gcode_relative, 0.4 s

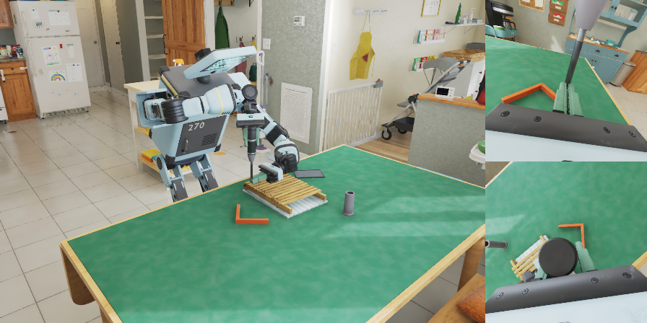R 592 -83 295, 44 -26 -86, -50 -87 0, 36. L 590 -71 124, -4 -99 -15, -100 4 0, 2. Base. Camera 1716 -1017 804, -73 57 -37, 62 78 0

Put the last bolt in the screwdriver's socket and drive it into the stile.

T1 G91 G1 X-0.4 Y0.0 Z0.2 A0.0 B-0.3 C-14.0 S26.4
T2 G91 G1 X0.0 Y0.0 Z0.0 A0.0 B0.0 C0.0 S0.0
